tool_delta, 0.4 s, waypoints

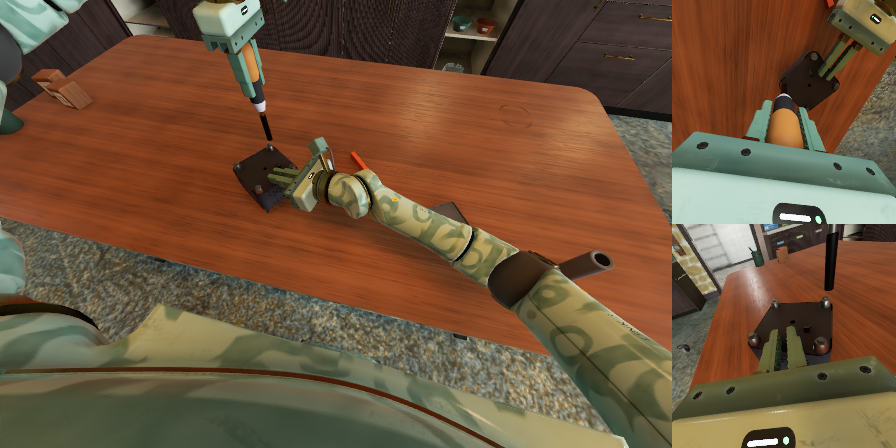R -135 387 346, -86 25 44, 45 -1 89, 10. L -158 238 445, 1 100 0, -25 0 -97, 34. Base. Head 14 60. Camera 481, 0 87 50, 100 0 0

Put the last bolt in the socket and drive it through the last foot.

R496500501500499500500 L500500500500500500466
